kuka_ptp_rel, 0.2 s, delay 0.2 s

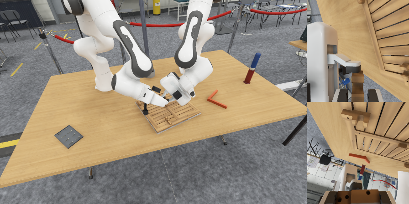R joints 12 19 15 128 86 43 -159, 531 -32 917, 0 81 -59, -93 -21 -30, 53. L joints 16 21 16 125 87 39 -53, 528 -11 922, 1 -81 -59, 14 58 -80, 26. Camera 1155 -205 1467, -74 14 -65, 23 97 -5

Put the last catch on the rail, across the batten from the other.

R: GRIP(42.8)
L: GRIP(0.0)
